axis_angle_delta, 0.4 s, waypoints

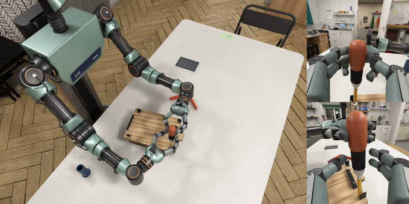R 663 -92 215, 19 98 -5, 98 -19 4, 44, tips 0 -31 145, 12 30 147, -12 30 146. L 663 -76 261, 16 -99 3, -99 -16 -1, 27, tips 0 22 145, 12 -23 146, -12 -23 146. Base. Camera 831 -444 1088, -32 46 -83, 86 51 -5

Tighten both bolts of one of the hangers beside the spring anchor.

right position: -0.1 -0.1 -0.4; rotation: 0.74 -0.27 0.62 0.1; gripper: 4.3; thumb: 0.0 0.1 0.0; index: 0.0 0.0 0.0; middle: 0.0 0.0 0.0
left position: -0.1 -0.1 -0.4; rotation: -0.76 -0.58 -0.28 0.1; gripper: 1.2; thumb: 0.0 -3.1 -1.6; index: 0.0 2.5 -0.9; middle: 0.0 2.5 -0.9
base: 0.0 0.0 0.0
